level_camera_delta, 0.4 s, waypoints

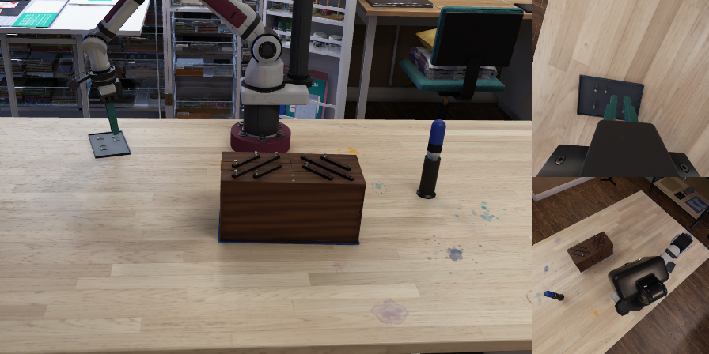R -378 750 1623, 13 99 5, 41 -1 -91, 10. Camera 808, 2 48 88, 100 -4 0

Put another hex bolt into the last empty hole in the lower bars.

R498513534501507500500
